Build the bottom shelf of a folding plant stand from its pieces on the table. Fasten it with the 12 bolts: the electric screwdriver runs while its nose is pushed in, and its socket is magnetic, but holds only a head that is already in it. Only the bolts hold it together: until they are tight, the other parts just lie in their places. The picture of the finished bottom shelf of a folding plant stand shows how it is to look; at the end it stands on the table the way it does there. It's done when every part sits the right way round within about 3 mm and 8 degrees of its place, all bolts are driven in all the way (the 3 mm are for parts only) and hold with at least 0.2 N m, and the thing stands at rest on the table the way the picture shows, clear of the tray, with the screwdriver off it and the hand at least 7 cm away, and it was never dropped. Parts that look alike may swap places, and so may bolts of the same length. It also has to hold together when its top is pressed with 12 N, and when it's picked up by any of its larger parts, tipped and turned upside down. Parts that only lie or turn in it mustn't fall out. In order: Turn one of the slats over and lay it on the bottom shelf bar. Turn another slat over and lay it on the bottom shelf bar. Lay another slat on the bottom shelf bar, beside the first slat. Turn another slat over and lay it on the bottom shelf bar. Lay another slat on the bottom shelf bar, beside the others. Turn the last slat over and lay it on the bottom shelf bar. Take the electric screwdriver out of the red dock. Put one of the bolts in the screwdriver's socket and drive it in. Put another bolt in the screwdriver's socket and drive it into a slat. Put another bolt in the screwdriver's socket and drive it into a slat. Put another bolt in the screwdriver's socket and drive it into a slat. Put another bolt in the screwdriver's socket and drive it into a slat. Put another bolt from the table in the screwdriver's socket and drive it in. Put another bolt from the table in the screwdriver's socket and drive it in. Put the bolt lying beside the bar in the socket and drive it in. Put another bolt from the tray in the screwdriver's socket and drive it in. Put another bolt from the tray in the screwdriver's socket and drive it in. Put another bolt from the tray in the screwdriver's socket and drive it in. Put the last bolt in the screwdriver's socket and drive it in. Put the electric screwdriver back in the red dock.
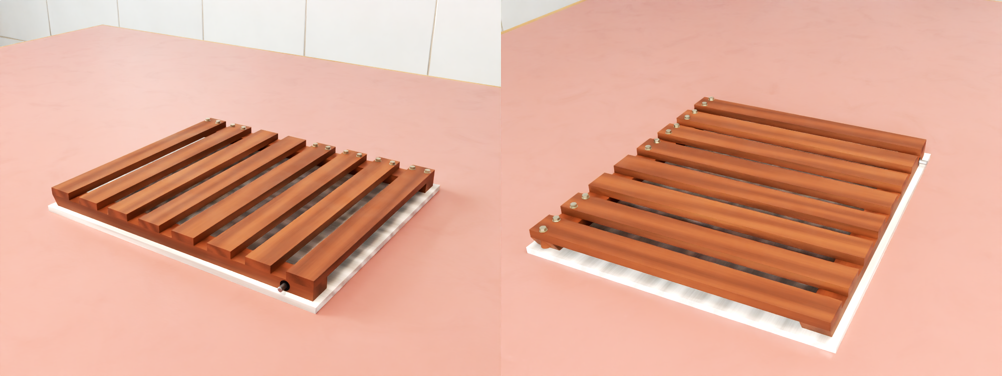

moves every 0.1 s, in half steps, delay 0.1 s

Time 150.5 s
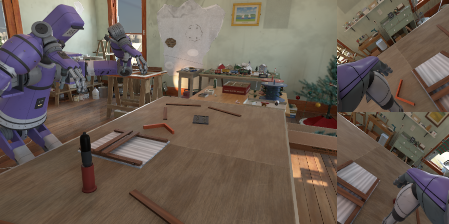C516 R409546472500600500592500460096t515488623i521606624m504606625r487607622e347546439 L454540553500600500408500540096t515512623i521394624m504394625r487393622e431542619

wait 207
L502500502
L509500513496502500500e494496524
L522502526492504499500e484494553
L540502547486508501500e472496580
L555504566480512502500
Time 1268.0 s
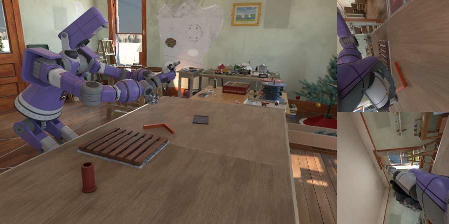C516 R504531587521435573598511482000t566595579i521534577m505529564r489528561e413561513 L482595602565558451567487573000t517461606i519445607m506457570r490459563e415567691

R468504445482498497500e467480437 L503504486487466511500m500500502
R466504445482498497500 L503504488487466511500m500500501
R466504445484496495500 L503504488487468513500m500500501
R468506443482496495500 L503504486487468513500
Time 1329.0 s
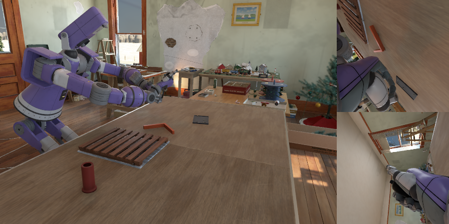C516 R498544611502430571599509507000t566595579i521534577m505529564r489528560e417565531 L491592619592534520497456590000t518460607i519448608m507455563r490457556e413561696

L502498500500504502500
L502498502500504502500
L500498502
L496498504
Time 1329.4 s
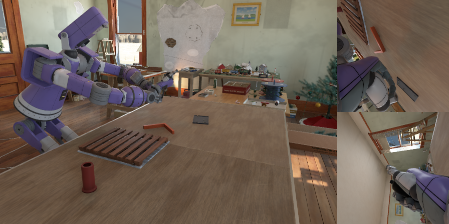C516 R498544611502430571599509507000t566595579i521534577m505529564r489528560e417565531 L491592619592535517500457590000t518460607i519448608m507455563r490457556e413560696

L494498502
L494498500500502500500
L496500496
L498502494
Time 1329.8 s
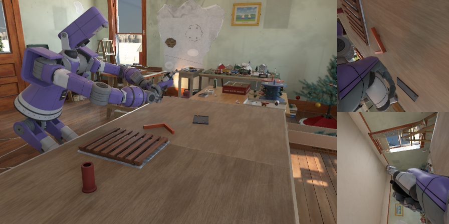C516 R498544611502430571599509507000t566595579i521534577m505529564r489528560e417565531 L490592620592536516501457590000t518460607i519448608m507455563r490457556e412559697

L500502494
L502502496498502502500
L506500498
Rr500501498 L508500503
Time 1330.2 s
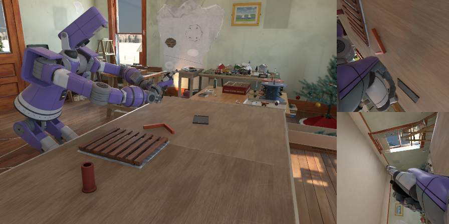C516 R498544611502430572599509507000t566595579i521534577m505529564r489528560e417565531 L490592619592536515502458591000t518460607i519448608m507455563r490457556e413560697

hold
L502500504500502500500
L498498504
hold
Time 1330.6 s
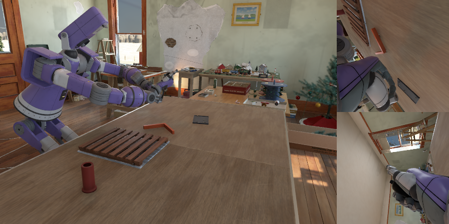C516 R498544611501430572599509507000t566595579i521534577m505529564r489528560e417565531 L492592619592536514503458591000t518460607i519448608m507455563r490457556e413559697

L496498500500502502500
hold
hold
hold
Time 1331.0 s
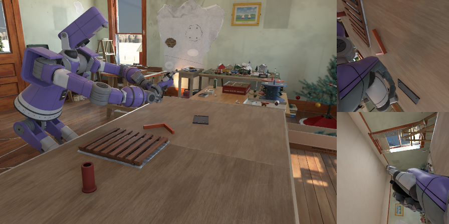C516 R498544611502430571599509507000t566595579i521534577m505529564r489528560e417565531 L491592619592537513504458591000t518460607i519448608m507455563r490457556e412559698

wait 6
Lt500485490
hold
hold
L500500498500498498500
L502500498502492496500
L504498500502492496500
L502496502
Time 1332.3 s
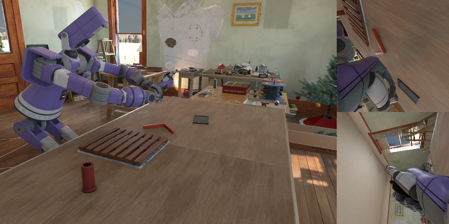C516 R498544611502430571599509507000t566595579i521534577m505529564r489528560e417565531 L491592619592536514503458591000t518460607i519448608m507455563r490457556e413560697

L498496502500500500500
L496498502
L494498500500502502500
L494498496
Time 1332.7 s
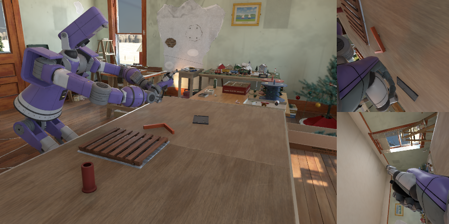C516 R498544611502430572599509507000t566595579i521534577m505529564r489528560e417565531 L491592620592535517500457590000t518460607i519448608m507455563r490457556e413560697

L496500494498502500500
L500502494498502500500
L504502496
L506500498500502500500
